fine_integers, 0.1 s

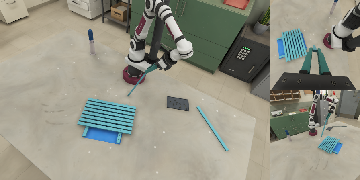R 180 178 300, 0 -60 -80, -100 0 0, 18. Camera 809 436 902, -59 -30 -75, -54 84 9
18023,17762,30023,18545,-18535,6120,1756

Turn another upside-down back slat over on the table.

17980,22089,28132,18649,-18610,6017,1617
